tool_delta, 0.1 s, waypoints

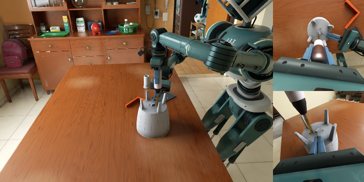R 90 561 936, -33 40 -85, -93 0 36, 2. L 93 420 878, 1 100 0, 35 0 94, 36. Base. Camera 716, -1 48 88, 100 3 0

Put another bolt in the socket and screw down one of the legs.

R496500501500498500498 L500500500500500500464 B500500500
